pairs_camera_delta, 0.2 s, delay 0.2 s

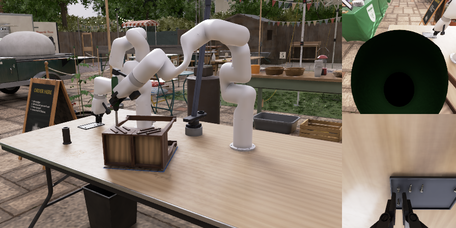R -477 33 2079, -12 93 35, -66 19 -73, 12. L -238 -63 1379, -63 52 58, 56 -20 80, 29. Camera 544, -3 -97 -23

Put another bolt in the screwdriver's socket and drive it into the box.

R: position x=-1 y=+6 z=+1 rotation rx=+0.1 ry=+0.0 rz=+0.1 | L: position x=+1 y=+5 z=+1 rotation rx=+0.0 ry=+0.1 rz=-0.4 grip=-29
